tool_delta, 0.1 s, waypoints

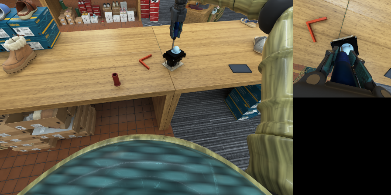R 192 411 832, 1 100 0, 99 -1 15, 32. Base. Camera 657, 0 81 59, 100 0 0

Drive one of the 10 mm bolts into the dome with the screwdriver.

R498500501501500500468 B500500500
